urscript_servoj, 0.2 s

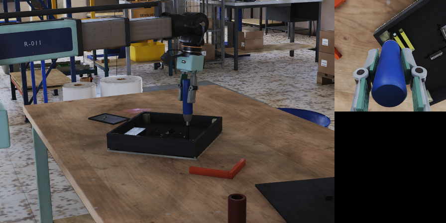R joints -13 90 130 130 -1 -98 -2, 722 147 196, -13 -3 -99, -25 97 0, 31. Torso joints 685. Base. Camera 16 -1396 583, 37 90 -25, 92 -39 -2
servoj([-0.2183, 1.5793, 0.130, 0.130, -0.0117, -1.7178, -0.0346])
rq_move(173)
set_torso([0.685])
set_base([0.000, 0.000, 0.0000])

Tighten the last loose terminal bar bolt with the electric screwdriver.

servoj([-0.2171, 1.5884, 0.130, 0.130, -0.0121, -1.7266, -0.0360])
rq_move(198)
